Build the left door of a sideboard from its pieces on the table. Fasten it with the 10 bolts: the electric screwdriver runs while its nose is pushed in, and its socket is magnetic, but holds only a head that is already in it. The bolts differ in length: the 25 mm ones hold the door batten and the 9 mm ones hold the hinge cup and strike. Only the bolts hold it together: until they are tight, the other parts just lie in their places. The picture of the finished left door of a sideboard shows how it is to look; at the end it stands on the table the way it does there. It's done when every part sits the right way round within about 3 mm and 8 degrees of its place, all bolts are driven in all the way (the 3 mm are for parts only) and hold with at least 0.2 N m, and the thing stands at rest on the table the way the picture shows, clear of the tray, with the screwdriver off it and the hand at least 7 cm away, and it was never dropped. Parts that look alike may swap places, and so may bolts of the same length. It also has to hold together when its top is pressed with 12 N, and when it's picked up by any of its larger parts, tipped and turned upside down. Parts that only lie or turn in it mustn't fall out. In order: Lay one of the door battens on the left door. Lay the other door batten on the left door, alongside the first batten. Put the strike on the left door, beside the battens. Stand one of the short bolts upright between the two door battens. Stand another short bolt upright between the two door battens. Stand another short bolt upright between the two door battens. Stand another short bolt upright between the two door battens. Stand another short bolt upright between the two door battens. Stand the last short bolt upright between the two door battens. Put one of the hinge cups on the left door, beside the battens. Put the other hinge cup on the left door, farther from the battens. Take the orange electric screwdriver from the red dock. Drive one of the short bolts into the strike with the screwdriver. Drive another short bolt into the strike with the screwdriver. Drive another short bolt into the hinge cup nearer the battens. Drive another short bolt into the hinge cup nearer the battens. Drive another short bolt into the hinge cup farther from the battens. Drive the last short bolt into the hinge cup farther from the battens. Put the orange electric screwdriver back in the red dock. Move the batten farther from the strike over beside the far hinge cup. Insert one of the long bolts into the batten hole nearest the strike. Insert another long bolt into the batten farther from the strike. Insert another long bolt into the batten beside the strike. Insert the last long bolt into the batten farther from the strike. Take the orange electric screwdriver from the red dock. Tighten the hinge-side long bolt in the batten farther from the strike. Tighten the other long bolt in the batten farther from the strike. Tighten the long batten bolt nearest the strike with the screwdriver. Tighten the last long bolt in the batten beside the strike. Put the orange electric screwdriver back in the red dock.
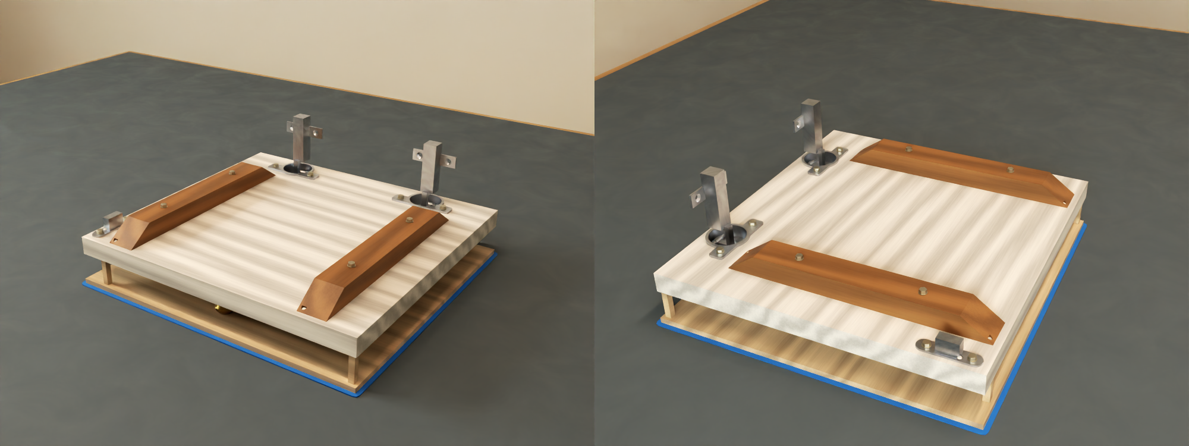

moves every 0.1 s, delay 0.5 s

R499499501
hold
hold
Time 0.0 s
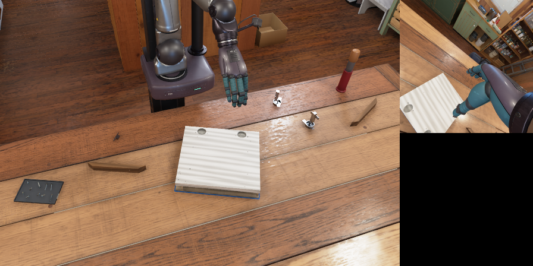C547 R531676461499600499531500405096t515488623i521606624m504606625r487607622l472604602e471620560

R499500500
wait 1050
R499498501
R499494501e500495500
R499486501e500487500
R499477500e500477500
R498470500e500469500
R498465500e500463500
R499462501e500460500
R499462501e500457500
R499465501e500457500
R498471500e500459500
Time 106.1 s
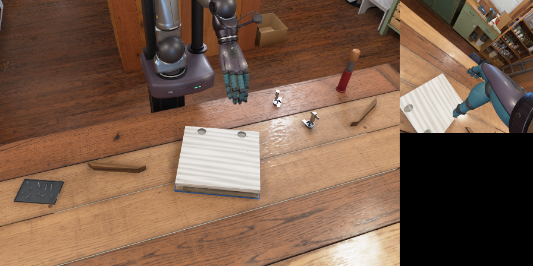C547 R531669461499600499531500405096t515488623i521606624m504606625r487607622l472604602e471614561

R498478500e500465500
Re500474500
R499495501
hold
hold
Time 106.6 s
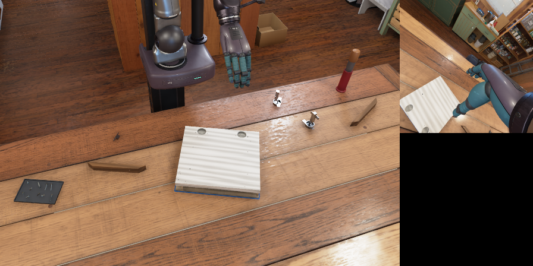C547 R531655461499600499531500405096t515488623i521606624m504606625r487607622l472604602e471601561

hold
hold
hold
hold
hold
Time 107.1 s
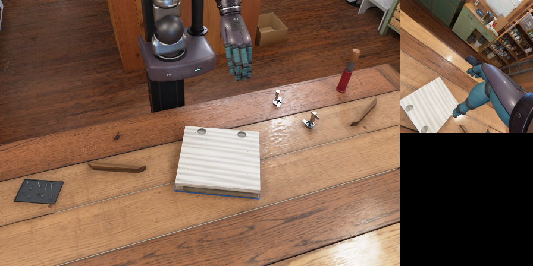C547 R531651461499600499532500405096t515488623i521606624m504606625r487607622l472604602e471595560

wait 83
B497505500
B491515500
B484528500
R502499504 B477538500
B472546500
B470551500
B469554500
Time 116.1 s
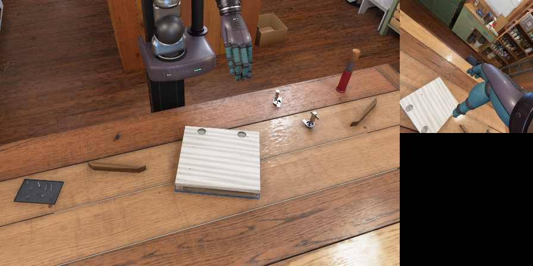C547 R531651462499600500531500405096t515488623i521606624m504606625r487607622l472604602e473595563

B469553500
B471550500
B474544500
B479535500
B486524500
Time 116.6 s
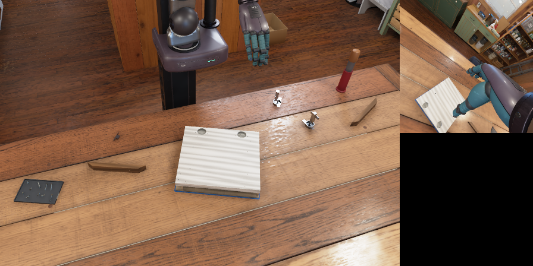C547 R549651482499600499532500405096t515488623i521606624m504606625r487607622l472604602e492595584

B493512500
hold
hold
hold
hold
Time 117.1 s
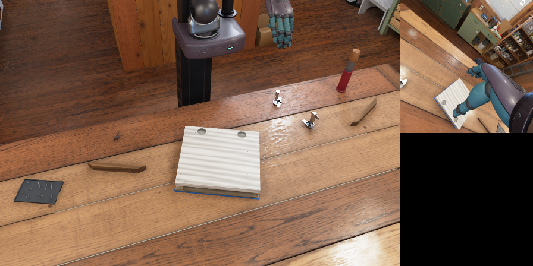C547 R567651503499600499532499405096t515488623i521606624m504606625r487607622l472604602e508595603

hold
hold
hold
hold
hold
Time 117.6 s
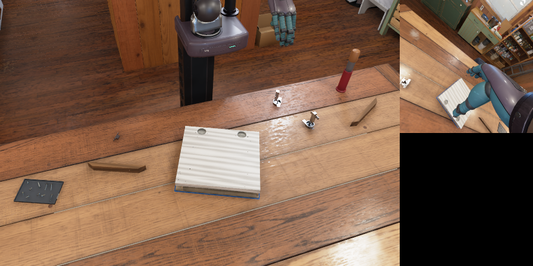C547 R568651504499600499531500405096t515488623i521606624m504606625r487607622l472604602e509595603

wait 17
R499495501
R500487501
R509486503502499498500t500504501i500498501m500499500r500495500l500497502
R523495507505497496500t500519504i500490503m500495501
R537511511508496493500t501531504i499484504m500491501r500495500l500496502
R544525513510495492500t502547500i499475504m500484500r500496500l500496502
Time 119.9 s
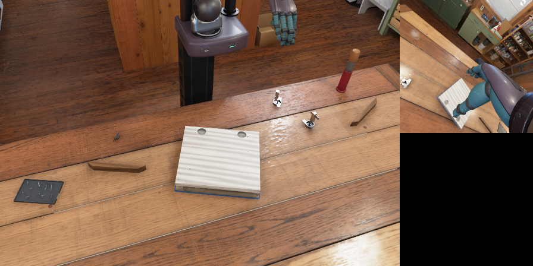C547 R568651504499600499531500405096t515488623i521606624m504606625r487607622l472604602e509595603

R547535513511495492500t501529500i499484502m500489500r500495500l500496502
R547539513510496493500t501525494i500485499m500490499r500494500l500496502
R549541514508496494500t501509496i500494498
R549541516507497495500t500490499i501503498m500499499r500497500l501498501
R549541518506497496500t498471502i501511498m500501500r500494500l501495502
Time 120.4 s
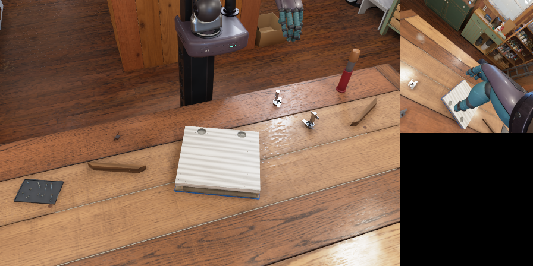C547 R579652507505600507535505407060t516518627i520589628m504597626r488601622l472600605e511595599

R548542518505497497500t498466501i501513498m500502500r500495500
R547543517503496498500t499483500i500502499m500495501r500491500l500491502
R546544515502496499500t500490499i500503499m500499500r500498500l500498501
R546544515501496500500t500498500i500499500m500498500r500498500l500499500
R547544515500496500500t500498500i500501500l500501500
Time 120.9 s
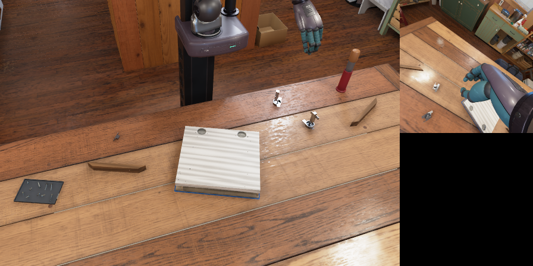C547 R601669514512597521542514410042t516528625i521581627m504588625r488593622l472595607e518596587

R548544516498495501500t500501500i500499500m500499500r500499500l500498500
R547543517497495501500t500501500
R547543517496494501500t500502500i500499500r500499500
R547542517495494501500t500501500l500500499
R547543516495493501500
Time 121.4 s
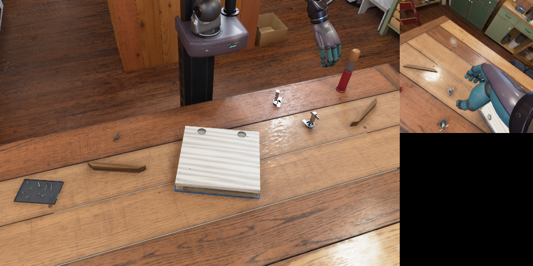C547 R622689521511596525547517413064t515507625i521586625m504586625r488587622l473587610e532601575

R547544515494492502500l500500499
R546546515493491502500l499505498
R546546515492490501500
R546546516492489501500t500499500
R545547515491488501500
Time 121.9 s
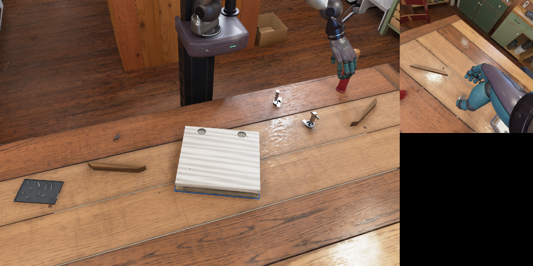C547 R643708528507598521554514417062t515509625i521585625m504586625r488586622l474583611e551611570

R543549514491487501500
R542550515491487500500
R538549514492488500500l500500499
R533547513493490500500l499504499
R525542509495492500500
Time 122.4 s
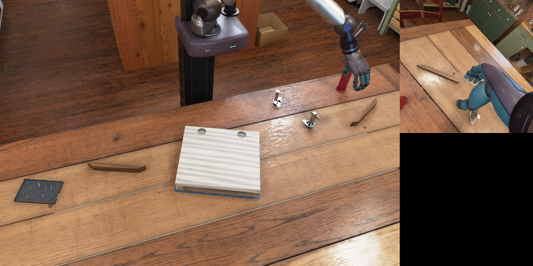C547 R662726534502599512565508424062t515509625i521585625m504586625r488586622l474584611e572627572

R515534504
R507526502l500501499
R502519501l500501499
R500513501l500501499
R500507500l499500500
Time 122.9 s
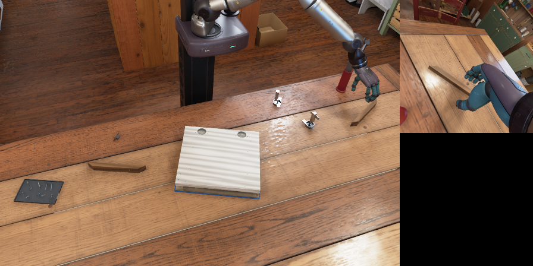C547 R680750540499600500578501437062t515508625i521585625m504586625r488586622l474585610e587647575

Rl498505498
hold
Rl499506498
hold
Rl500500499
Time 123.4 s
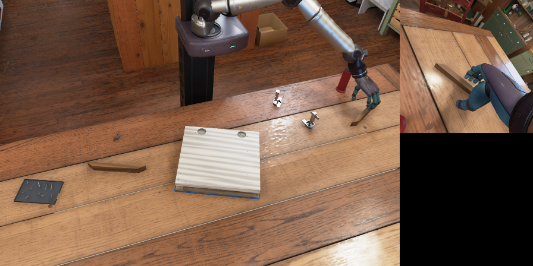C547 R682758540500600499579500439062t515508625i521585625m504586625r488586622l474583611e590655576

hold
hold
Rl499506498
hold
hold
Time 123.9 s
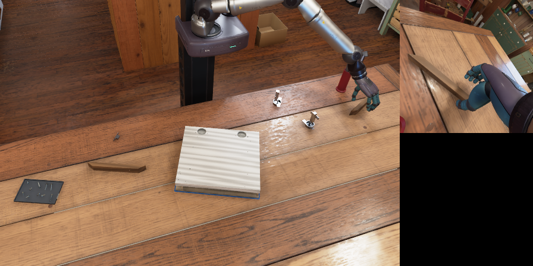C547 R682759540500600499579500439062t515508625i521585625m504586625r488586622l473584611e590655576

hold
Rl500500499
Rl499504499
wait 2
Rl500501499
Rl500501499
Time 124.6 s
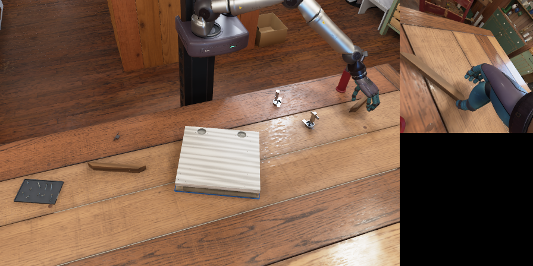C547 R682759540500600499579500439062t515508625i521585625m504586625r488586622l474582611e590655575

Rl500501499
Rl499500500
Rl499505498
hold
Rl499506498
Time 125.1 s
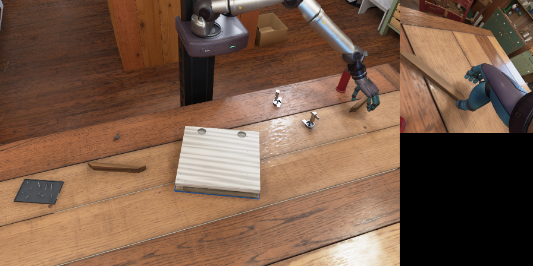C547 R682759540500600499579500439062t515508625i521585625m504586625r488586622l474584611e590655575

hold
Rl499500500
R498499501
R494502504500503500500
R490506508500506500500l499506498
R487509512500508500500l499506498
R487509514500508500500
R486509513500508500500
R487508511500506500500l500500499
R488505510500504500500
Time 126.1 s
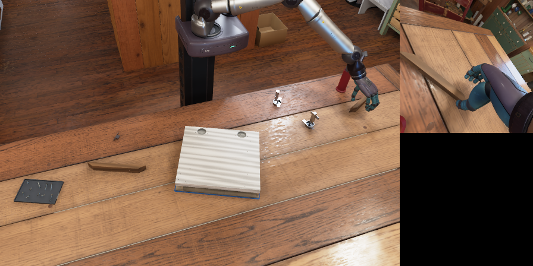C547 R681760541500600500576500435062t515508625i521585625m504586625r488586622l473583611e590655578

R489501509l499505498
R490498509l499507498
R491496508
R492496509
R491496510l500500499
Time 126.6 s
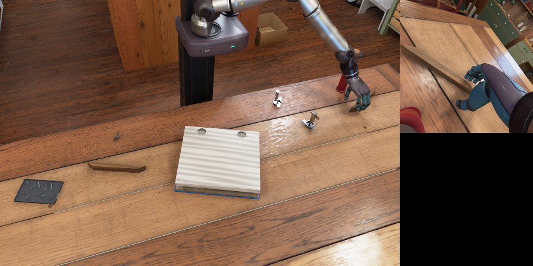C547 R675764546500600500570500429062t515508625i521585625m504586625r488586622l474581611e592653587

R490497510
R490497508
R495497501l498506498
R500497491e499501490
R504497485
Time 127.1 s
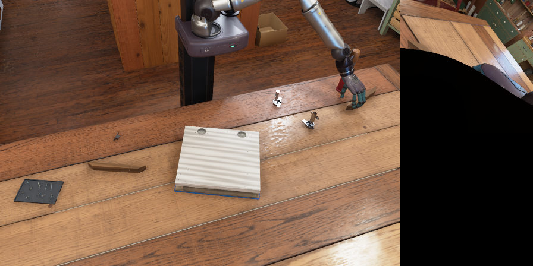C547 R672763550500600500570500429062t515508625i521585625m504586625r488586622l474584611e591650592

R504497484
R503498489
Rl500500499
hold
Rl499505498
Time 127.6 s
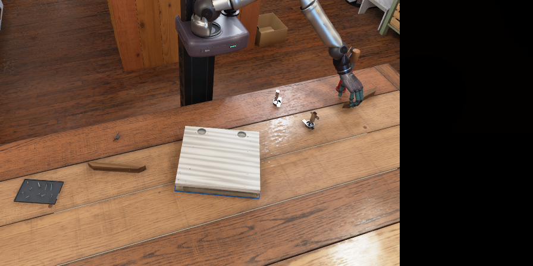C547 R671762549500600500570500428062t515508625i521585625m504586625r488586622l473584611e591649591

Rl499507498
hold
hold
Rl499500500
hold
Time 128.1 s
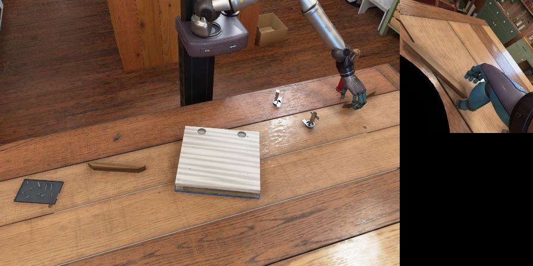C547 R672762546500600500570500429062t515508625i521585625m504586625r488586622l474582611e591650588

hold
Rl499506498
Rl499506498
hold
hold
Rl500500499
hold
Rl499505498
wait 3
Rl500500499
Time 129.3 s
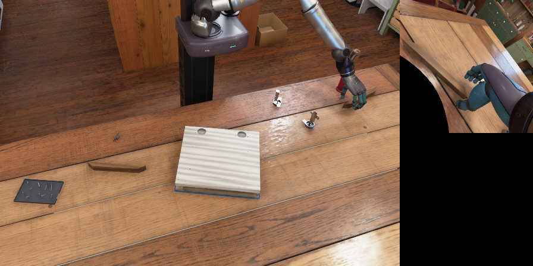C547 R672762546500600500570500428062t515508625i521585625m504586625r488586622l474582611e591650588

hold
hold
Rl499506498
hold
hold
hold
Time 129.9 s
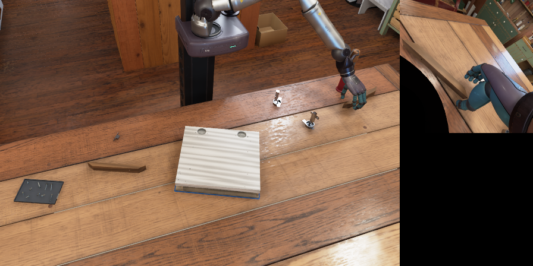C547 R672762546500600500570500428062t515508625i521585625m504586625r488586622l474582611e591650588

hold
Rl500500499
hold
Rl499504499
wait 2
Rl500501499
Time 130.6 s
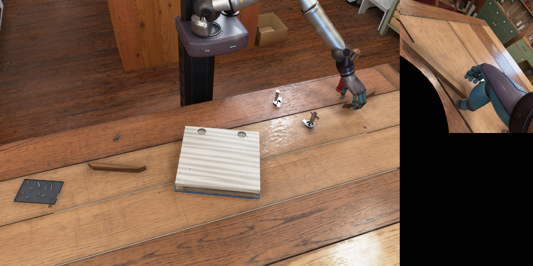C547 R672762546500600500570500428062t515508625i521585625m504586625r488586622l474582611e591650588

Rl500501499
Rl500501500
Rl498505498
hold
Rl499501499
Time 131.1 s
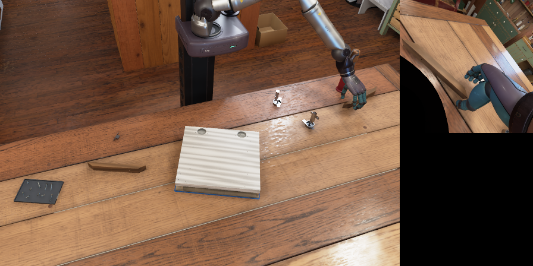C547 R672762546500600500570500428062t515508625i521585625m504586625r488586622l474585610e591650588

hold
Rl500500499
Rl499505498
hold
hold
hold
